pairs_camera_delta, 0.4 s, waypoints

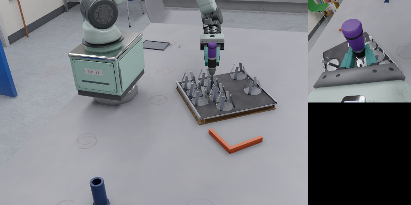R 228 -160 1484, -8 88 -47, -99 -1 14, 33. Camera 812, -7 -85 -52

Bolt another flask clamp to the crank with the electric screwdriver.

position x=-3 y=-30 z=-25 rotation rx=+0.1 ry=+0.1 rz=-0.1 grip=-33
